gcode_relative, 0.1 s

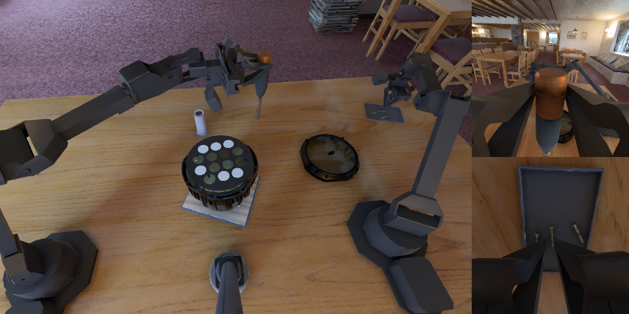R 571 -720 42, 0 0 -100, -98 22 0, 9. L 366 -121 385, 13 -99 -6, -99 -13 -1, 31. Head -6 54. Camera -87 -8 659, 59 -6 -81, -10 -99 0

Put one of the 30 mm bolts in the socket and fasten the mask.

T1 G91 G1 X-0.2 Y0.0 Z-4.3
T2 G91 G1 X0.0 Y0.0 Z0.0 A0.0 B0.0 C0.0 S25.7
